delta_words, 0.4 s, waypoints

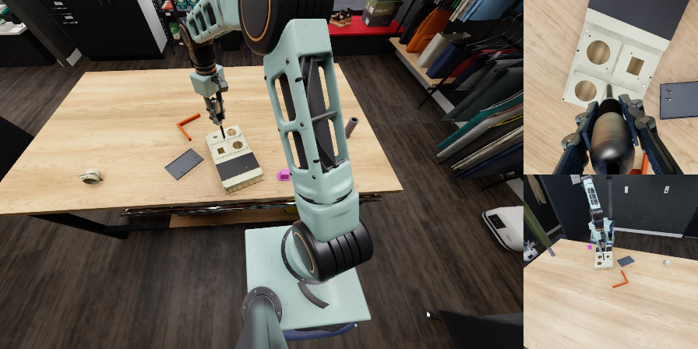R -173 488 548, -1 100 -1, -51 -2 -86, 30. Base. Camera 1427, 0 87 50, 100 0 0

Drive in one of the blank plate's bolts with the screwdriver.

R near 2 tipaway 1 close 10 B500500500
